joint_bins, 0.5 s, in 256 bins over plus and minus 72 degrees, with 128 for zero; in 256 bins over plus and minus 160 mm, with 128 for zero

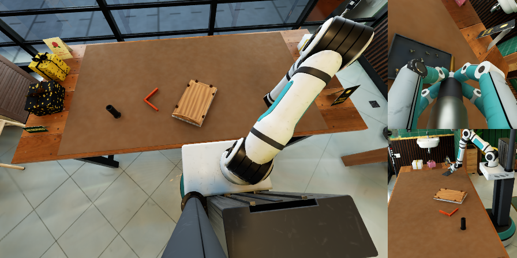R joints 40 47 120 -145 48 -89, 453 -471 82, 29 -81 -51, -96 -26 -14, 21, tips 0 -22 144, 17 -7 141, 10 13 140, -11 13 142, -19 -7 143. Torso joints 675. Base. Camera 0 178 836, 38 -4 -93, -10 -100 0

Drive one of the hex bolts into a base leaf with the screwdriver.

108 114 136 162 128 167 10 128 128 127 128 128 128 128 128 128 128 128 128 128 128 128 128 128 128 128
